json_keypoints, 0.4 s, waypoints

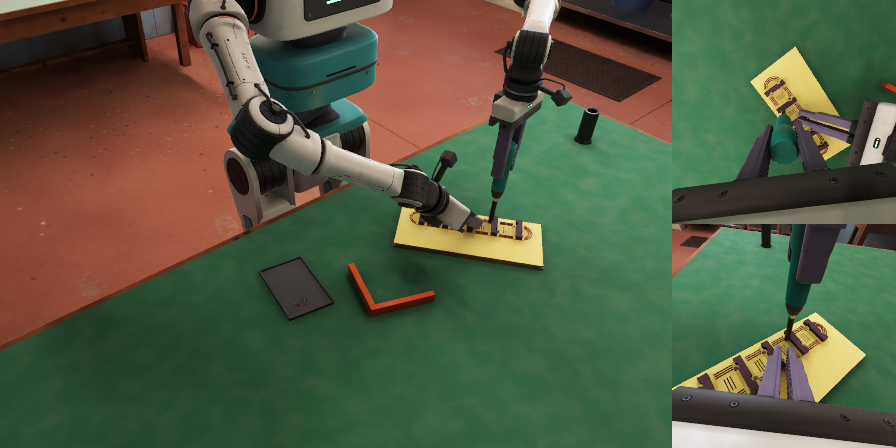R 475 99 42, 7 77 -64, 100 -9 0, 9. L 483 151 161, 0 -1 -100, 18 -98 1, 35. Base. Camera 1063 -785 854, -59 50 -63, 63 77 1
{"right": {"points": [466.7, 7.1, 118.0, 460.3, 100.5, 41.6, 489.0, 97.9, 41.5]}, "left": {"points": [483.2, 152.7, 281.3, 488.1, 124.5, 161.6, 478.3, 178.2, 161.0]}, "base": [0.0, 0.0, 0.000]}

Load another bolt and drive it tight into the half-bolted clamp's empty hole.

{"right": {"points": [466.6, 6.9, 115.1, 459.5, 99.7, 37.9, 488.8, 97.1, 37.7]}, "left": {"points": [483.4, 152.8, 277.6, 487.4, 130.1, 157.8, 479.7, 173.6, 157.4]}}
